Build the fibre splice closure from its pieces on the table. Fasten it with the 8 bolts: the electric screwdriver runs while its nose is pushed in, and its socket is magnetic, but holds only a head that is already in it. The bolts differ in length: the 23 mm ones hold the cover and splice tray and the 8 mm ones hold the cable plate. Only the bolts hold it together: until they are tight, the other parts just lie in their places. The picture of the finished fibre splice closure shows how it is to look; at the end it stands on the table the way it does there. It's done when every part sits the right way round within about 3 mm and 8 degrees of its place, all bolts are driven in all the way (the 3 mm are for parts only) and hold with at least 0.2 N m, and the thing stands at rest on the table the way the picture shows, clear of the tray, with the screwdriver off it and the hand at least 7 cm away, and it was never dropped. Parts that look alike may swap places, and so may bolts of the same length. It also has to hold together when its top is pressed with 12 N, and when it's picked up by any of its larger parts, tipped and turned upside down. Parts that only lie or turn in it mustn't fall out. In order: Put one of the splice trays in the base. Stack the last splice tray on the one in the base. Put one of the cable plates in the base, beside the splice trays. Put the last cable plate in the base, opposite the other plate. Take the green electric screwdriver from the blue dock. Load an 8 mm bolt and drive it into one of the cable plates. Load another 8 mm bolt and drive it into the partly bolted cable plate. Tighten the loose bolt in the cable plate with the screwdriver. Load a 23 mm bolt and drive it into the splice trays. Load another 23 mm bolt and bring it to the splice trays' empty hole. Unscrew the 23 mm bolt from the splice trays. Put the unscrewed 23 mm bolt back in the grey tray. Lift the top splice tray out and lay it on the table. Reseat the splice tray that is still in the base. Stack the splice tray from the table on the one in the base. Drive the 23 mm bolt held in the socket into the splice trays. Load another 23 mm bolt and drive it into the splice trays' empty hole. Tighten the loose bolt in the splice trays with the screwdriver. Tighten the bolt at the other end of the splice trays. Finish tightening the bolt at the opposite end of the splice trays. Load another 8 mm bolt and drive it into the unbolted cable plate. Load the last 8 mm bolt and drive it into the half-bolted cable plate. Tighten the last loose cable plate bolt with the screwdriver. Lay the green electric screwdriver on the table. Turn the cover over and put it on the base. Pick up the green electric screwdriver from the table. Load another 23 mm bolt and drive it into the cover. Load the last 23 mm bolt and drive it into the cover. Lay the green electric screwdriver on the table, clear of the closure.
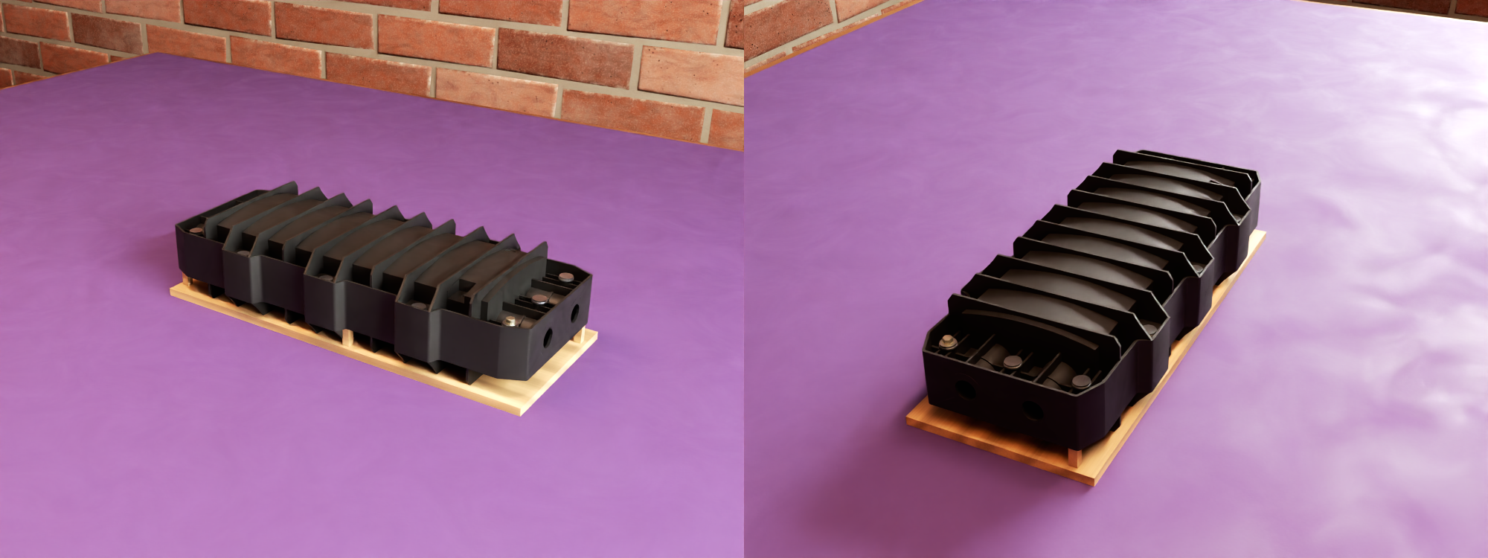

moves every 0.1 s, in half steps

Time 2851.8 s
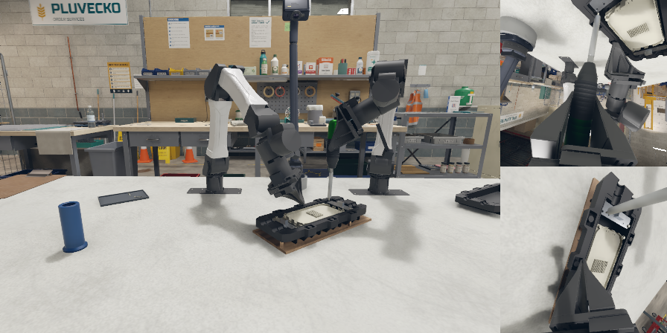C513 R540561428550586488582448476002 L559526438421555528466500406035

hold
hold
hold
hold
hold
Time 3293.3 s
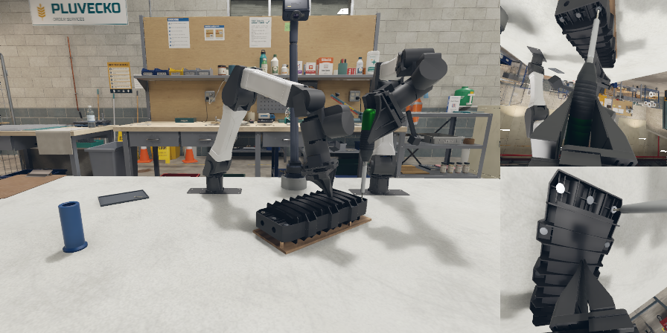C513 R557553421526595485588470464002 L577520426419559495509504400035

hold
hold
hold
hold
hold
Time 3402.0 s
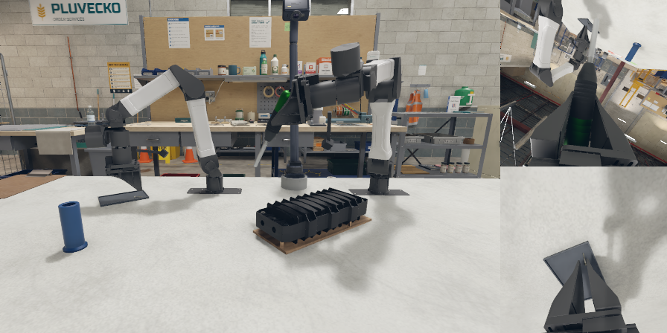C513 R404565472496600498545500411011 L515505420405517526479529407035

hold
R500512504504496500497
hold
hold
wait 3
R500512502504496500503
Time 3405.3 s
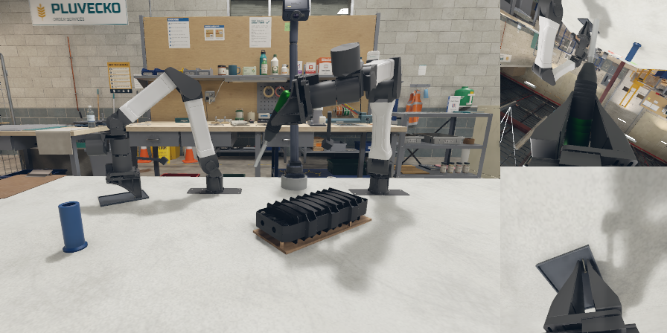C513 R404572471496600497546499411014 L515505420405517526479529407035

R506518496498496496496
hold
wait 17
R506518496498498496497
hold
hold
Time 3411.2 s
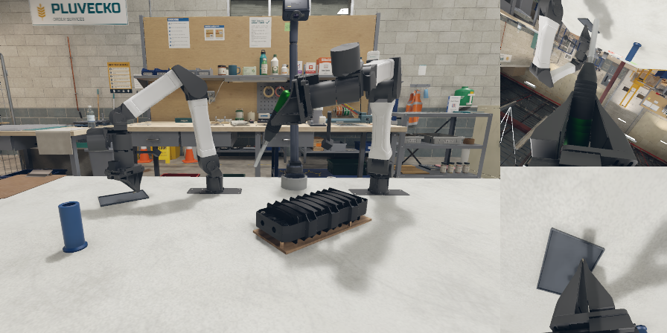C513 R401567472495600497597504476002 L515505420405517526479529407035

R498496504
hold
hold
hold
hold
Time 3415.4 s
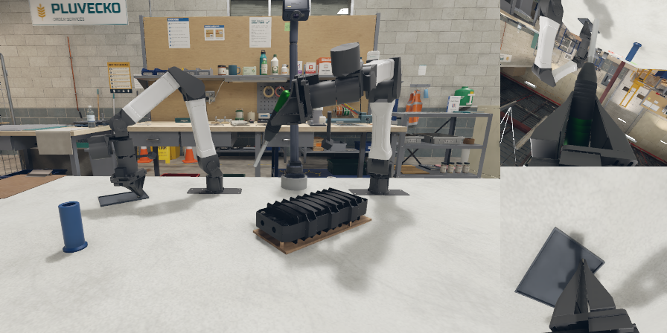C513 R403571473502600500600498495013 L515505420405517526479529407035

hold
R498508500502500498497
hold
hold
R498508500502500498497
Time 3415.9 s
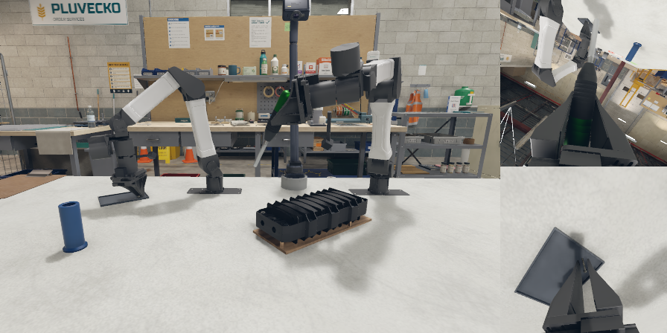C513 R403571473502600500600498495014 L515505420405517526479529407035

hold
hold
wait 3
R500506500500500498503
hold
R498506500500500498497
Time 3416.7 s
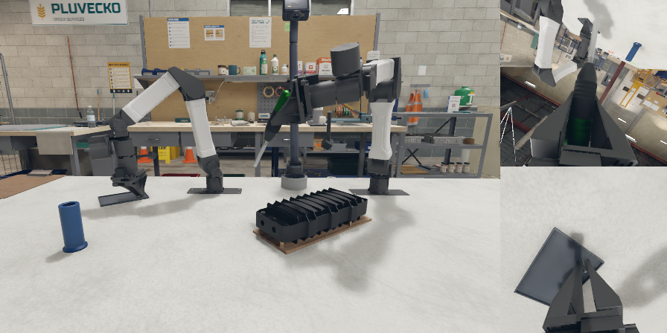C513 R403571473502600500600498495014 L515505420405517526479529407035

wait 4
R502498498500502498500
R504482498498508500500
R510470496496520500500
R516462496496536500500
R520456496496558502504
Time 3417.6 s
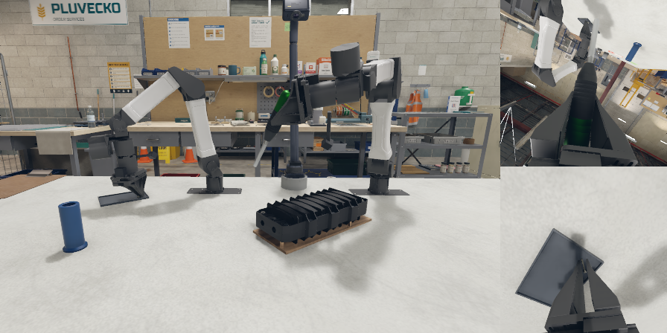C513 R404571474503600501600497491010 L515505420405517526479529407035

R522454496496580504500
R532460499496602504500
R546474503498616500500
R554484501498624498500
R552486497498628496500
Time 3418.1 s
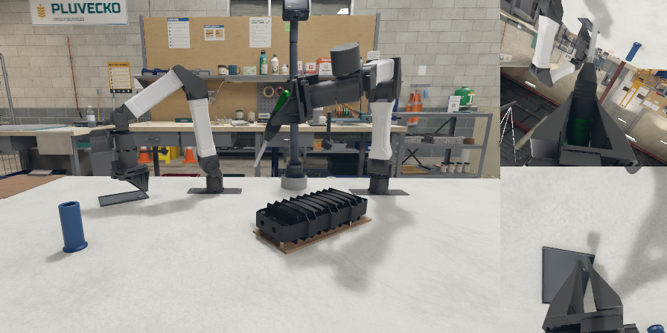C513 R408567474501600499583499445014 L515505420405517526479529407035

R550490491498628496503
R546490489498628494500
R538488483498628496497
R532486481498628496500
R526486478498628496500
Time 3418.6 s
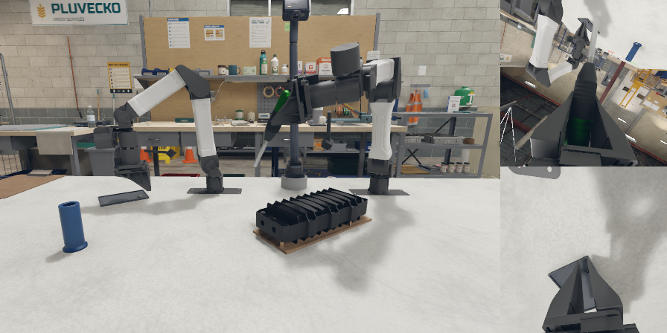C513 R412565473499600498530499405014 L515505420405517526479529407035

R520488478496628494500
R516488480496628494500
R510490480496628494500
R504488482496628494503
R498488482496626494500
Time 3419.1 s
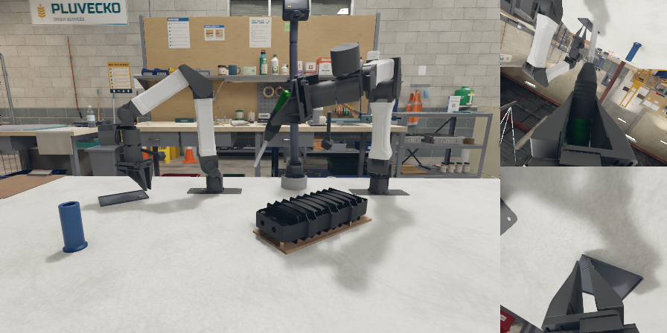C513 R412564470498600498463497407017 L515505420405517526479529407035

R494486486496628496497
R490488490494626496500
R486488496494626496496
R480488502494626496500
R472490505492620498500
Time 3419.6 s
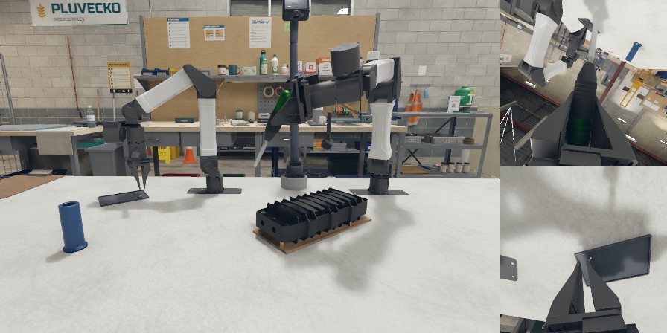C513 R408562469496600498413495451012 L515505420405517526479529407035

R460490509490612502500
R460496511490596506500
R468502511490576506500
R482512508494552504500
R492522504496530500500
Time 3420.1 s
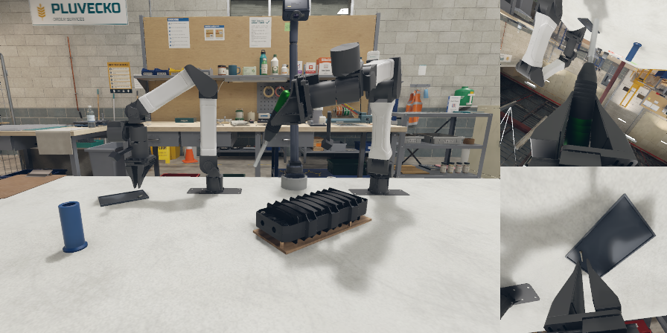C513 R403563471494600498400494499012 L515505420405517526479529407035

R498524502496516498500
hold
hold
hold
hold
hold
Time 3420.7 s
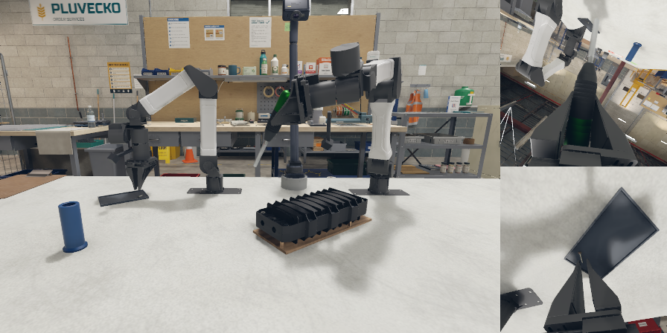C513 R403564472495600498400495504012 L515505420405517526479529407035

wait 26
R498518502500502500500
R496526508502496502500
R498536512504492504500
R502544514506490502500
R504548514
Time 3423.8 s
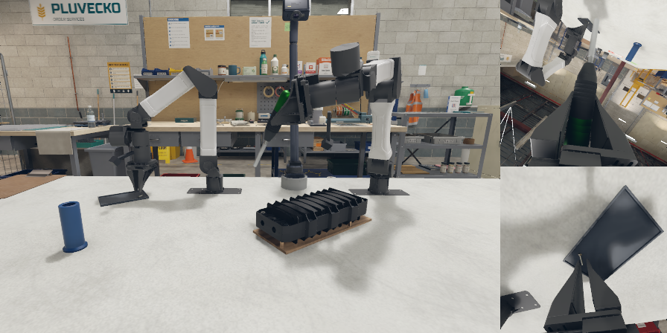C513 R403567472494600498400494502012 L515505420405517527479529407035

R504544514504494500500
R504538512504498498500
R504532512
R504526508504498498500
hold
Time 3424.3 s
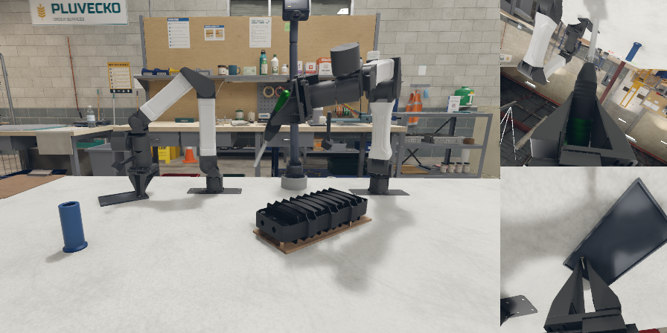C513 R404571473495600498400495501012 L515505420405517527479529407035

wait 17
R504520508504498498497
hold
R502520508504498498497
hold
hold
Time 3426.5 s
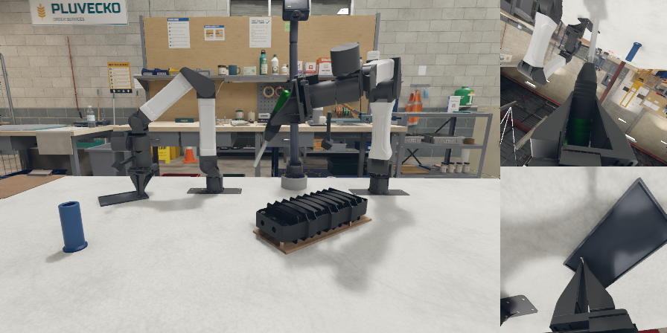C513 R404571473495600498400495501002 L515505420405517527479529407035

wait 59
R502512506502498498500
R506492496500498498500
R510470488496496498500
R516456484494496496500
R520440476490492494500
R523430454484484498500
R531432431478474496500
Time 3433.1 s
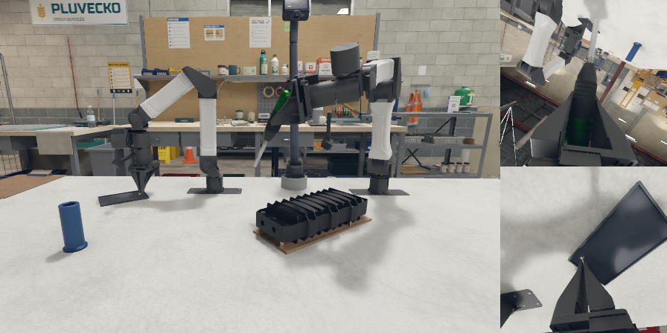C513 R406568472497600497400497500002 L515505420405517527479529407035

R558452407470464489500
R582472391466456481500
R600486382462452475500
R612490380461448471500
R626492386461448467500
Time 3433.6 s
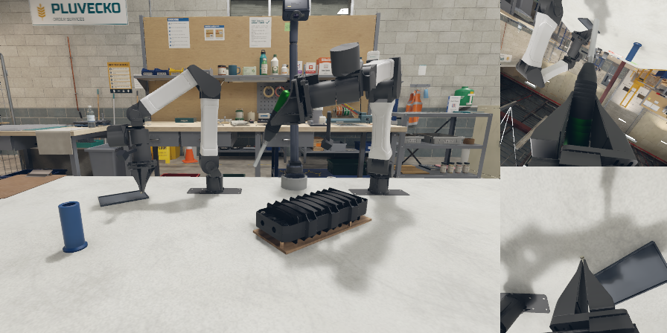C513 R416562453506598481403501476002 L515505420405517527479529407035

R640492399463448463500
R646488411465448461500
R651482421467448459500
R653476433469450459500
R659472445471450457500
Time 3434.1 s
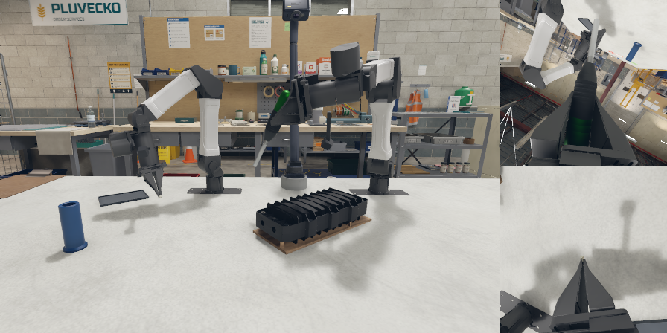C513 R438559436529590468417507445002 L515505420405517527479529407035

R663468461471452455500
R667464473473452454500
R664460487475452452500
R662454497477452450500
R660450507477454450500
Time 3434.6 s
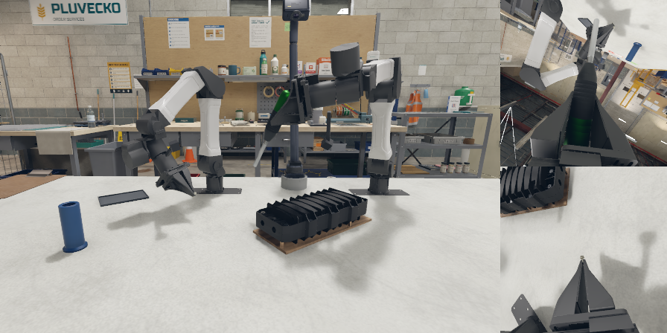C513 R466554429557576469441513421002 L515505420405517527479529407035

R658448517481454448500
R652444529485456446500
R641440537487458448500
R625436542491462452500
R607438542495466460500
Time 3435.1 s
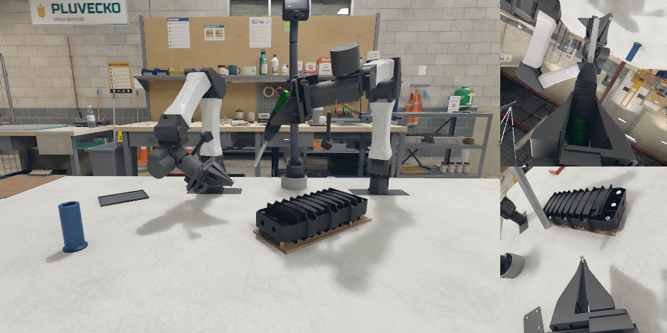C513 R492546432581556483471514406002 L515505420405517527479529407035

R583440530499476470500
R560446517498484480500
R536456507498492488500
R518464500498496494500
hold
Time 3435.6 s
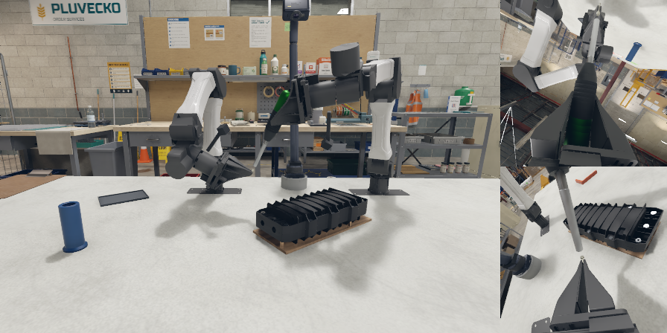C513 R503540436588547493485515402002 L515505420405517527479529407035

hold
hold
hold
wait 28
R506482496500502496500
R510484494502502492500
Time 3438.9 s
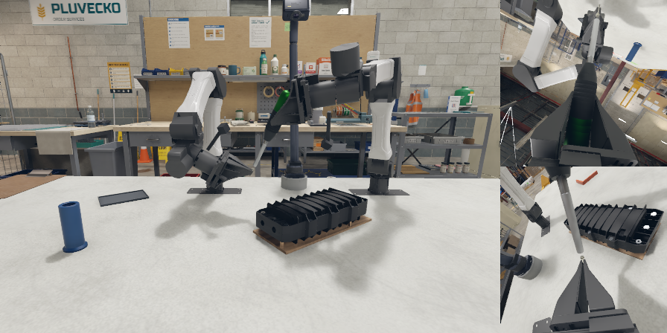C513 R503540436588546494485516402002 L515505420405517527479529407035

R510484494504502490500
hold
hold
hold
hold
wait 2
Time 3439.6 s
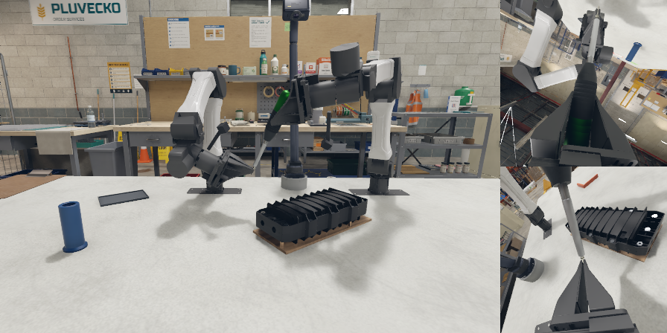C513 R504539436590544494485517403002 L515505420405517527479529407035

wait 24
R502492496500502496500 L498456506488508514500
R502490496498502494500 L500450506486506514500
R502486494496502492500 L502448506
R502484494 L502448508
R504480492496502488500 L500454508488506514500
R504476492494504486500 L498462510490506510500
R504468488492504482500 L498472512494506508500
R504456484490506478500 L498484514498506504500
R506440480489508470500 L496498518502506500500
R506422476485510462500 L496514520508506496500
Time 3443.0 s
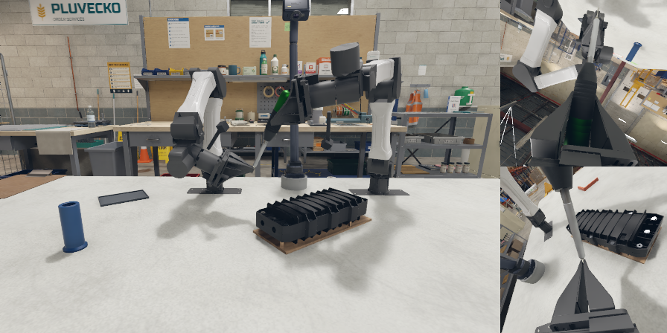C513 R504537436591542493485517403002 L515505420405517527479529407035

R505408472483512454500 L496528524512506492500
R505394468481512448500 L493540528516506488500
R503390468479514448500 L495546530518508488500
R501398470479512452500
R500422478483510464500 L496530524512506492500
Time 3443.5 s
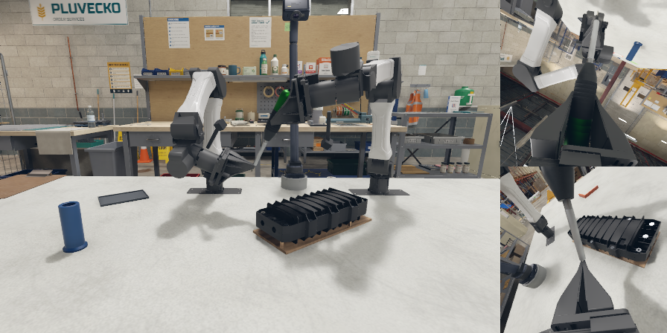C513 R505535435593537492484518403000 L515505420405517527479529407035

R502456488488506482500 L498506518506506498500
R502476494492502492500 L500490514500506502500
R502486498494500496500 L500478512496506506500
R502486498494500496500 L498474512494506506500
R502486498
hold
R502484498
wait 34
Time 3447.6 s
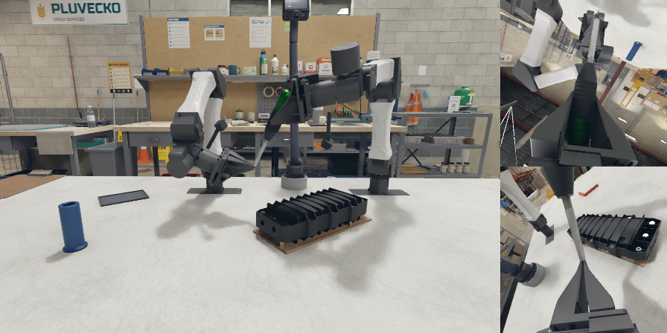C513 R505536435592539492484517403002 L515505420405517527479529407035

hold
hold
hold
hold
hold
hold
hold
hold
hold
hold
hold
hold
hold
hold
hold
hold
hold
hold
hold
hold
hold
hold
hold
hold
hold
hold
hold
hold
hold
hold
hold
hold
hold
hold
hold
hold
hold
hold
hold
hold
hold
hold
hold
hold
hold
hold
hold
hold
hold
hold
hold
hold
hold
R502484498494500494508
hold
L498476510
hold
hold
hold
hold
hold
hold
hold
hold
hold
hold
hold
hold
hold
hold
hold
hold
hold
hold
hold
hold
hold
hold
hold
hold
hold
hold
hold
hold
hold
hold
hold
hold
L498476510
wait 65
R502484498 L498474510494504508500
R496492504496498498500 L498464508490504510500
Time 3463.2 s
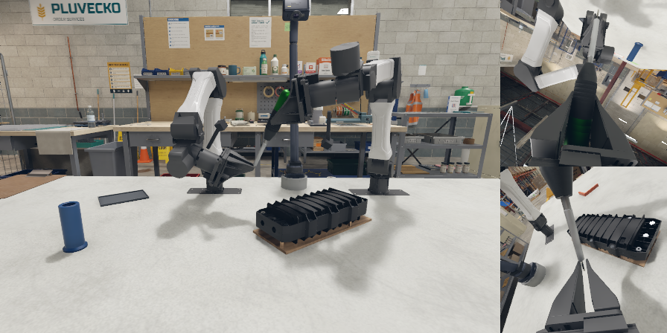C513 R505536435592539492484517403010 L515505420405517527478529407035

R490500510498494504500 L500450508486506514500
R482504518496490506500 L500448506
R472508523494486510503 L500450506
R465512527484478516503 L498460496486502510500
R467514533470468521497 L496474486488498506500
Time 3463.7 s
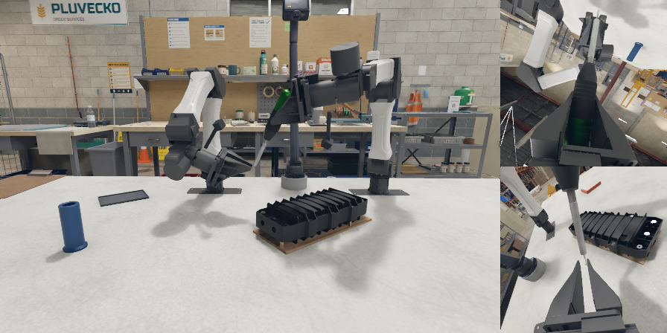C513 R501537436591541493486514402013 L515505420405516527478529407035

R479518538445454531500 L495484470486490500500
R493520538425440541497 L493496452484482492500
R501524538413430546500 L491512426478470478500
R505524538407424548500 L490526402471460463500
R503522532401420548500 L492532394463454447500
